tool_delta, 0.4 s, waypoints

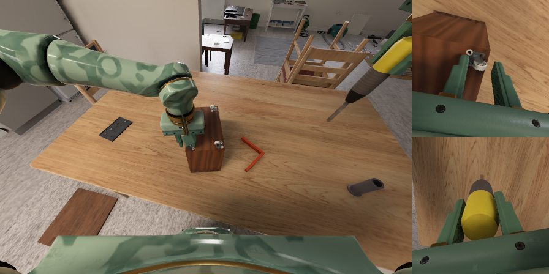R 388 143 299, -9 100 -1, -13 0 99, 37. L -61 376 250, 0 100 0, -100 0 -6, 31. Base. Head 0 54. Camera 584, 0 81 59, 100 0 0

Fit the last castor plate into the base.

R501500499500500500463 L500500497500500500497 E500499
